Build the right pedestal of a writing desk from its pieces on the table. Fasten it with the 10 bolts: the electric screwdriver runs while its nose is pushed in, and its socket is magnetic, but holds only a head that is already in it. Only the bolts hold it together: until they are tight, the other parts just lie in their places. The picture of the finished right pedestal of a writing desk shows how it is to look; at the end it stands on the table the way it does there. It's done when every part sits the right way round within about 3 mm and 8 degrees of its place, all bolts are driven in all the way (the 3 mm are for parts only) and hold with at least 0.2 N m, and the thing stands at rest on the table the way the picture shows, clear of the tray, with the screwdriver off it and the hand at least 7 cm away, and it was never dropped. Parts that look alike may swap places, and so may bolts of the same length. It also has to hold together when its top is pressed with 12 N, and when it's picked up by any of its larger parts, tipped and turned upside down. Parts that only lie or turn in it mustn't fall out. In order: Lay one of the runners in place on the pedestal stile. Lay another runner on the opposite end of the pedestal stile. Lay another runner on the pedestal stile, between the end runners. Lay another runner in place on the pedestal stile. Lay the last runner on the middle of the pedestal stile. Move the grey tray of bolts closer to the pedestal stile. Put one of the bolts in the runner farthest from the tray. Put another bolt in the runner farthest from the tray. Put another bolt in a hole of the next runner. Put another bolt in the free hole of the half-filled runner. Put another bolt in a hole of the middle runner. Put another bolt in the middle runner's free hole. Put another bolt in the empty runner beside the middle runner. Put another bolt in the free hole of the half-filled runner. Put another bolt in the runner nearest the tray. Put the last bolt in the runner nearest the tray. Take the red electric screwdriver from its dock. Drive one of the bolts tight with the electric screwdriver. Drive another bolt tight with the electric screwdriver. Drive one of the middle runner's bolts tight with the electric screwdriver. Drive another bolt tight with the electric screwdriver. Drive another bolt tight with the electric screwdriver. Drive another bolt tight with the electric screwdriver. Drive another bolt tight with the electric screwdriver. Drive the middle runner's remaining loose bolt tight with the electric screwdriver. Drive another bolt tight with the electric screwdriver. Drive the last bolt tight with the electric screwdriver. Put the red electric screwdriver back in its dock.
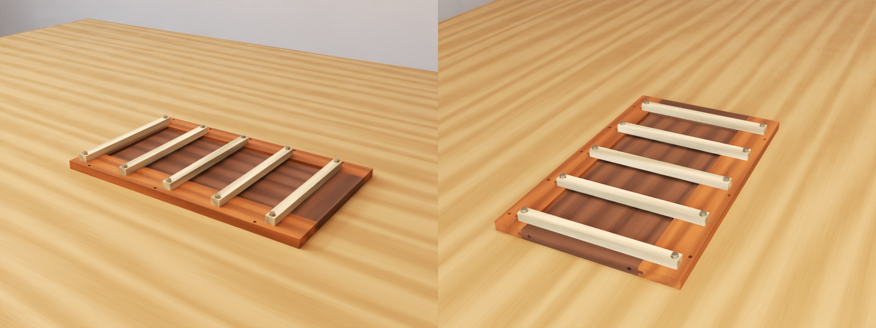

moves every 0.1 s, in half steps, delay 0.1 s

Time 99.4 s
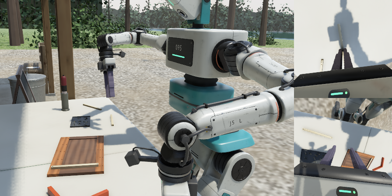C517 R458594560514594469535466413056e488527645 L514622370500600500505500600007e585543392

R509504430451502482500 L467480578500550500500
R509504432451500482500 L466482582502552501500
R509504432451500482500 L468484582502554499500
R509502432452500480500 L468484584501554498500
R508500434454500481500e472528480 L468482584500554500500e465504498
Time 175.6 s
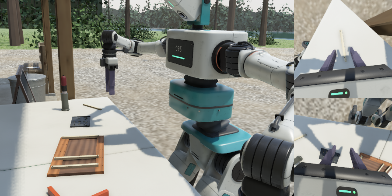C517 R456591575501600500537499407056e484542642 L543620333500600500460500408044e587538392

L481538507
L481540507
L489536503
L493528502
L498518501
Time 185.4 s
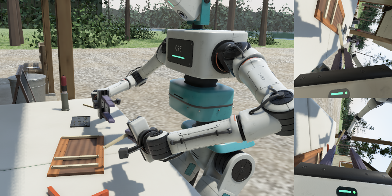C517 R467595506537499407499400500056e489581626 L485600472464523591460409508010e577556394

L469484581509504542500e480588542
L472486569507502535500e485584546
L479490552505500526500
L486494535503498518500
L493496517503498511500e499524518
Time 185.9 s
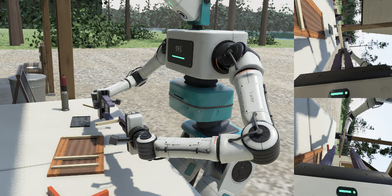C517 R467595506537499407499400500056e489581626 L477595493464503593495400501010e571578405

L498498506
hold
hold
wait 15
R500500500500500500478
R502500494
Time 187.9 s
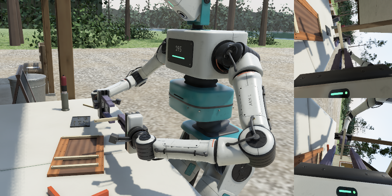C517 R467595506537499407499400500056e489581626 L476595495463500593500400500010e571581407

R501500488
R503500476
R503502466499500502500
R508500459
R508500457
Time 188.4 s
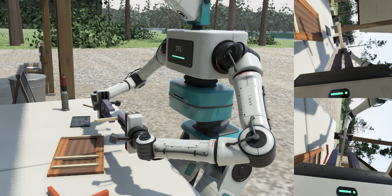C517 R468595499537499407500400501034e487583622 L476595495463500593500400500010e571581407

R508500463500498500500
R506500473
R505500483
R503500488
hold
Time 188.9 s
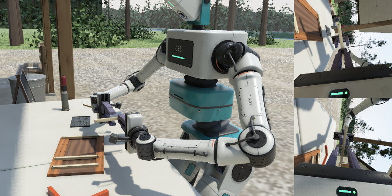C517 R470595491538499408500400501034e485586616 L476595495463500593500400500010e571581407

hold
R500500500500500500466
hold
hold
hold
hold
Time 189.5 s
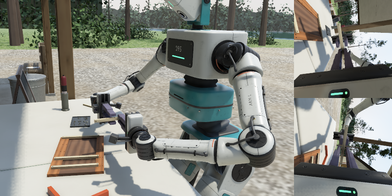C517 R470595491538499408500400501011e485586616 L476595495463500593500400500010e571581407

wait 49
L500500500500500500526
hold
hold
hold
hold
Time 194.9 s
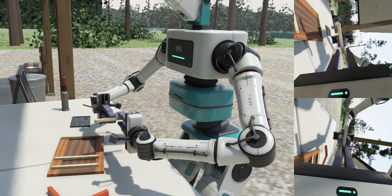C517 R470595491538499408500400501010e485586616 L476595495463500593500400500036e571581407

L504500495
L506500487498500499500e508502500
L511502474492500498500
R500500500501500502500 L518504459487500494520
R498502501502500509500 L525506443476500489500
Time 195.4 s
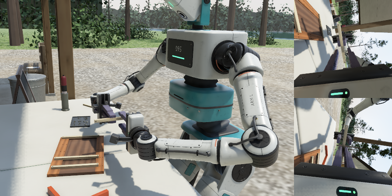C517 R470595491538499408500400501010e485586616 L478595492463503593499400503036e573580406

R495504503501500517500 L532508432465502486500
R491506504503500528500 L538506424455502481500
R486508504504498538500 L544502419450500480500
R484508506505494547500 L546500417448500479500
R483508508506492554500 L548498418448502479500
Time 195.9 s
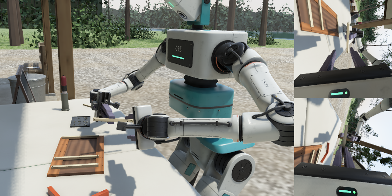C517 R468597492538509408521402499010e483584617 L487596473466540585485408537056e582558395

R481510509507490556500e476468506 L551496417448502479500
R478510510508488554500 L551494415448500479500
R478510510508486552500 L549494414448500477500
R481512509508482552500 L550492412448502477500
R479510509508480552500 L550490410446502478500
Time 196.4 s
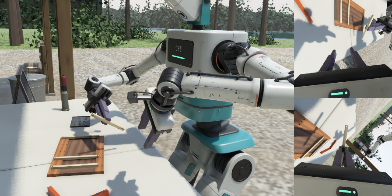C517 R463599494536535413567426498010e477577617 L501595449478581554469442575056e588543393

R481510509507478550500 L552488413446502478500
R481510509507476550500 L548488420452502478500
R478510510509474548500 L541488430458502480500
R480508511512472547500 L531490449469500485500
R480510511510470546500e474472482 L520494466480500490500
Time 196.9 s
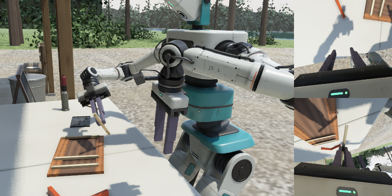C517 R457602497532557424593465513010e471571614 L514592426495599510463489592056e585541392

R480508511510468544500 L511498482487502494500
R478508512513466543500
R478508512513464541500 L500500500
R478508512512462539500
R480508513513460535500
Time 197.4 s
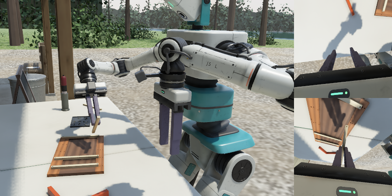C517 R451605500525577441591503541010e465565608 L517591421500600499463501593056e584541392

R480506513515460535500
R480506513515458533500
R478506512516458532500
R478508512517456530500
R478506512517454528500
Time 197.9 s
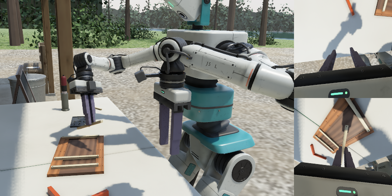C517 R445607504517590461563521575010e460559600 L517591421500600499463501593056e583541392

R478504512520454526500
R480504513520454524500
R479504515521454521500
R477506514522452519500
R480512513519456514500
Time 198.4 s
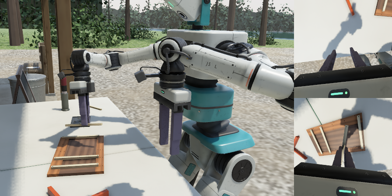C517 R439608508507598484519515597010e456553590 L517591421500600499463501593056e583541392

R483524510518462511500
R488534507514472508500
R492540506509482505500
R497540503503490503500e501506496
R498534501
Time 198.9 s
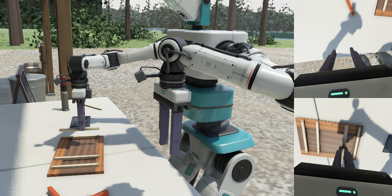C517 R435615510501600500486500599010e456553582 L517591421500600500463500593056e583541392

R500518500
R502508501500500500500
R500502500
hold
hold
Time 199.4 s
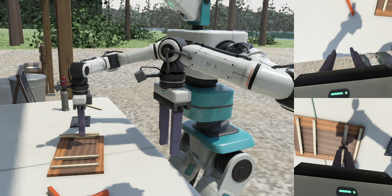C517 R435620510500600500484500599010e456554582 L517591421500600500463500593056e583541392

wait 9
R500504500
R500512500
R500522500
R498526501
R498528501
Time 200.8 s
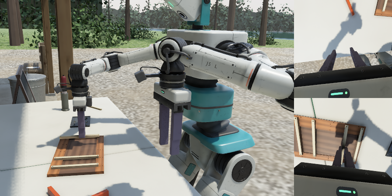C517 R435623510500600500484500599010e456555582 L517591421500600500463500593056e583541392

R500526500
R500520500
R498514499
R498510499
R500508500
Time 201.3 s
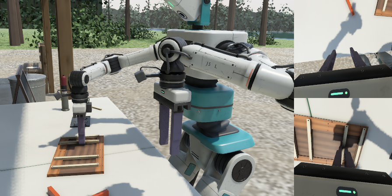C517 R434629510500600500484500599010e457558582 L517591421500600500463500593056e583541392

hold
R500506500
hold
hold
R500504500500500500500
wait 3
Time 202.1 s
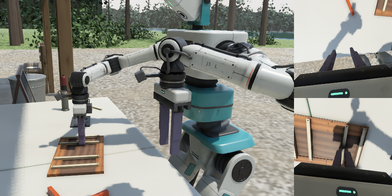C517 R435630510499600500484500599010e457558582 L517591421500600500463500593056e583541392

hold
hold
hold
hold
hold
hold
hold
R500502500
hold
R500500500500500500520
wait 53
R500494500
R500486500
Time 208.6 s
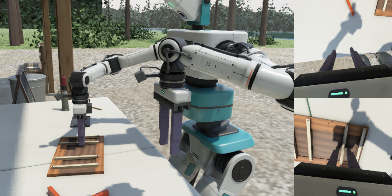C517 R435629510499600500484500599030e457558582 L517591421500600500463500593056e583541392

R499472502500502500500
R500462506500504500526
R498460516500512500500
R497466526500522500500
R495476540500536500500
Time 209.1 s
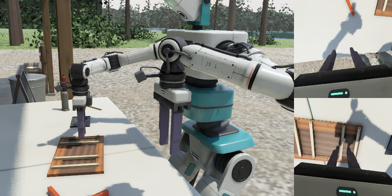C517 R434621513499600500491500600030e456555584 L517591421500600500463500593056e583541392

R491488554501546498500
R491496562501550498500
R492500564500554500500
R492502564500556500500
R490500564500556500500
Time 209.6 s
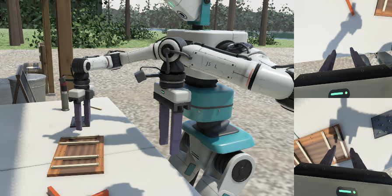C517 R432618528499600500537500593056e458554597 L517591421500600500463500593056e584541392

R490500566501556498500e514492552
R490500566501554498500
R490500564500554500500
R492500564500556500500
R492502566500556500500
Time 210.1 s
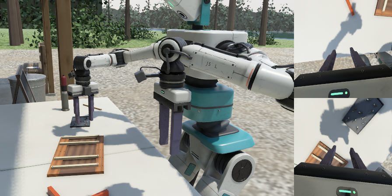C517 R430618546500600500579500561056e463553612 L517591421500600500463500593056e584541392

R492500566500554500500
R492500564501554498500
R490500564501554498500
R490502566500556500500
R490500566500556500500
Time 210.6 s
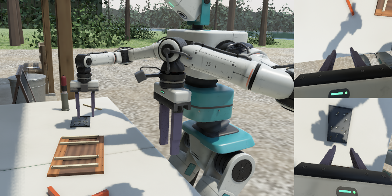C517 R427618565501600500599499512056e470552625 L517591421500600500463500593056e584541392

R492500564500554500500
R492500564500554500500
R490500564500556500500
R490500566502556499500
R490500566501554498500
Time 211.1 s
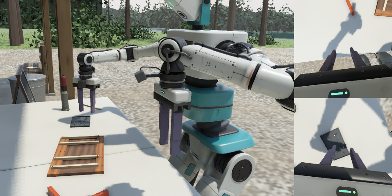C517 R425618583500600500591499459056e477549635 L517591421500600500463500593056e584541392

R490502566500554500500
R490502566500556500500
R492498564500554500500
R492498564500554500500
R490500566500556500500
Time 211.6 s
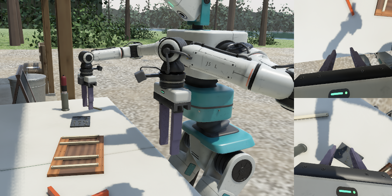C517 R422618601501600499558499419056e484545641 L517591421500600500463500593056e584541392

R490500566500556500500
R490502566502554501500
R490500566502554501500
R490500564500554500500
R490500564500556500500
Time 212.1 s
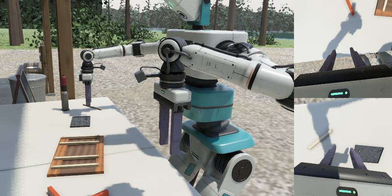C517 R419618619501600499508499400056e489543645 L517591421500600500463500593056e584541392

R490500566500556500500
R492500566500554500500
R492500564500554500500
R492500558502550501500
R492500550502542501500
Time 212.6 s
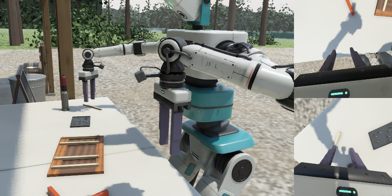C517 R417618637501600498456499410056e490541647 L517591421500600500463500593056e584541392

R493500538502530501500
R495500526500520500500e496494499
R497500512500510500500
R499500504
hold
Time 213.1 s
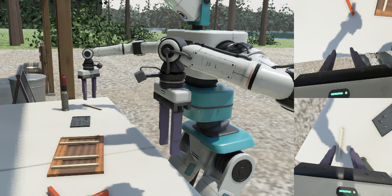C517 R415618644500600498438499422056e490541646 L517591421500600500463500593056e583541392

hold
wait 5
R500500500500502500500
hold
hold
hold
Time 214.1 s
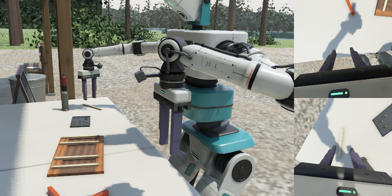C517 R416619644500600499437499422056e490541646 L517591421500600500463500593056e583541392

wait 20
R500502500500500500480
R501508502
R505518504500498500500
R509528505
R509536507500498500500
R509540507500498500500
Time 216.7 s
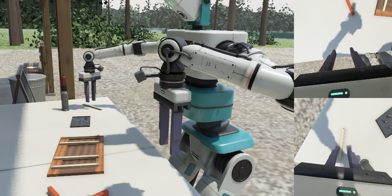C517 R417623645500600499438499421036e490541646 L517591421500600500463500593056e583541392

R507538504
R505530504
R502520501
R502514501500498500500
R500508500
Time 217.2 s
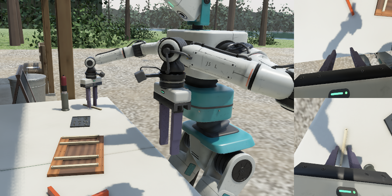C517 R418632646500600499439499421036e490543646 L517591421500600500463500593056e583541392

hold
hold
R500500500500500500464
hold
hold
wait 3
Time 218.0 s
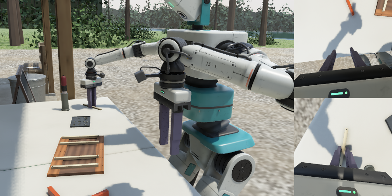C517 R418632646500600499440499420010e490543646 L517591421500600500463500593056e583541392

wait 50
R500494500 L496500505
R500486500 L487502515
R501476496 L475504528
R503466490498500499500 L461504543
R508462477494496498500 L446506558e413518505
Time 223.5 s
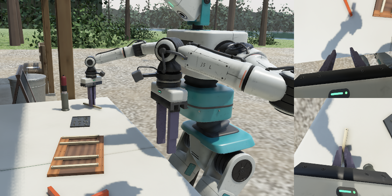C517 R418629645500600499440499420010e491542647 L514591425500600499463501593056e578543392

R514464458489492495500 L437506567e404502510
R521470440481488493500 L434504573e402488516
R529478421477484492500 L434506573502500501500e404488523
R534486408475484493500 L439506568e414486525
R534486403471482492500 L448504560
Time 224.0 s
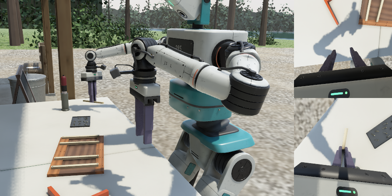C517 R423621632505599487447491416010e493539648 L497593443501600499463501593056e552544396

R536486404471482492500 L462500545
R537486400471482494500 L475502530
R537486400470484496500 L485502517
R534484402470484496500
R534484403470484496500
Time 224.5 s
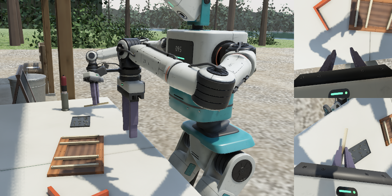C517 R433617605514592463460471413010e494539649 L487593454501600500463500593056e538543401

R534484403470484498500
R534484403469484500500
R534482403469486500500
R535484406469486500500
R535484406469486500500
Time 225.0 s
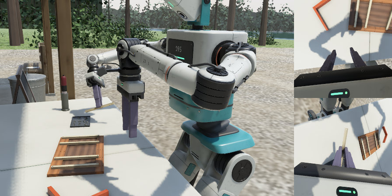C517 R442612578523578442472448419010e493541648 L487593454500600500463500593056e538543401

R533484405468488501500
R534482403468488501500e486514490
R533482405468490503500
R531480407468490503500
R534482410468490503500
